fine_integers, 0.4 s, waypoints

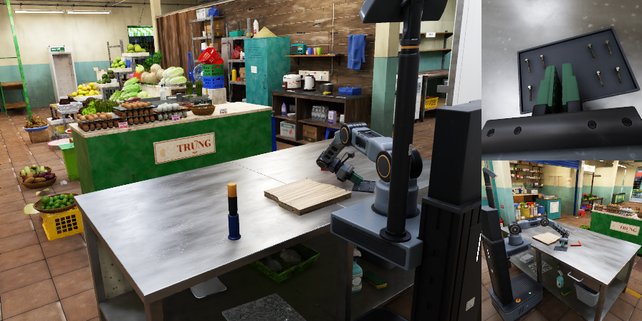R 468 -294 785, -77 -43 -46, -49 87 0, 6. Base. Camera -700 1111 1415, 81 -51 -28, -54 -84 -4
46840,-29387,78538,5187,-20000,3145,632,0,0,0

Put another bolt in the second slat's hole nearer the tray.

48032,-28964,79983,5307,-20487,3057,7,4,0,-3
